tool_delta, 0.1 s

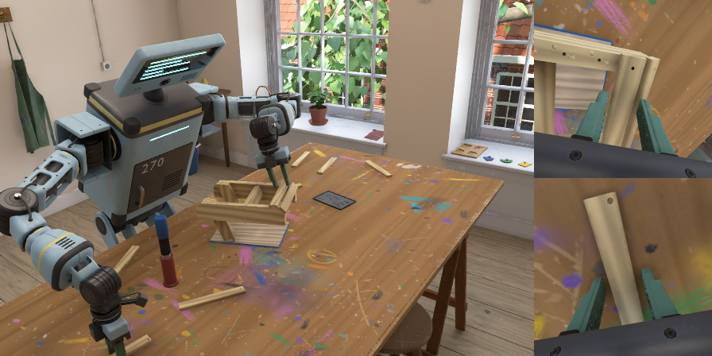R -421 856 903, 0 100 1, 67 0 -75, 43. L 12 682 1501, 25 97 -7, 93 -26 -24, 35. Base. Camera 868, -2 40 92, 100 6 0

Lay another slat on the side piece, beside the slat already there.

R500500500500500500460 L500500500
